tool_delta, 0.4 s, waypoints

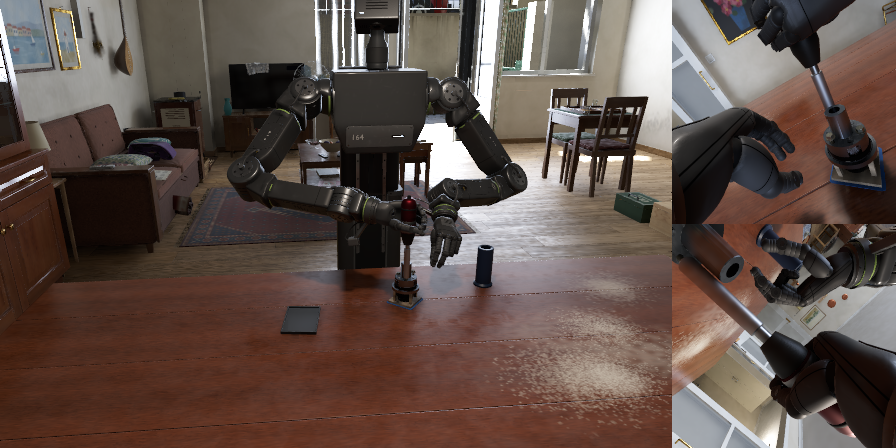R 182 381 1030, 49 5 -87, 87 8 49, 0, tips 13 34 101, 17 39 104, 4 33 101, -11 38 102, -24 42 92. L 233 494 1118, -25 91 -32, -10 31 95, 20, tips 13 -23 104, 20 -56 106, 5 -55 105, -8 -34 55, -18 -33 50. Base. Camera 582, 0 33 94, 100 1 0

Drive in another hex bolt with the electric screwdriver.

R504501499499500500500t506523489i497475483m500498499r500500500l500500500 L500500500499500501501t500500500m500499500r500500500l500500500 B500501499
